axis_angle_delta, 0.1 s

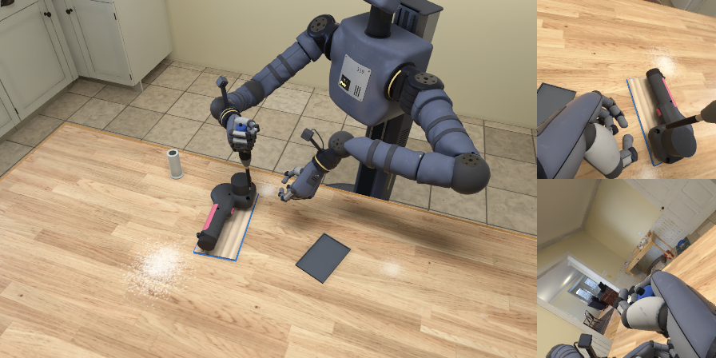R 547 131 332, -50 86 9, 86 50 4, 0, tips 36 65 102, 20 38 70, 5 36 70, -9 30 65, -21 29 64. L 504 162 151, 27 -72 -64, -70 -61 38, 3, tips 18 -33 106, 18 -60 108, 6 -43 74, -10 -41 66, -21 -39 60. Base. Camera 992 855 1016, -38 -60 -70, -84 53 0

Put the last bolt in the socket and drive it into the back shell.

right position: -0.7 0.4 -1.9; rotation: -0.64 -0.77 0.00 4.0; thumb: -0.2 0.5 -0.3; index: 0.1 0.5 -1.6; middle: 0.0 0.7 -1.8; ring: -0.2 1.5 -0.8; little: 0.0 1.0 -1.5
left position: 0.0 0.0 0.0; gripper: 0.4; thumb: 0.0 0.0 -0.1; index: 0.0 0.0 0.0; middle: 0.0 0.0 0.0; ring: 0.0 0.0 0.0; little: 0.0 0.0 -0.1
base: 0.0 0.0 0.0
